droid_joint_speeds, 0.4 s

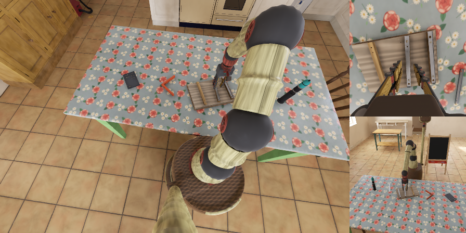R joints 33 15 35 91 0 39 -20, 495 -304 840, 0 -1 -100, -22 -98 1, 36. Torso joints 155. Base. Camera 33 169 1623, 38 -13 -91, -31 -95 0

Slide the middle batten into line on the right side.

[0.01, 0.07, 0.05, -0.01, 0.01, -0.11, -0.01, 0.79, 0.000, 0.000, 0.000, 0.000]
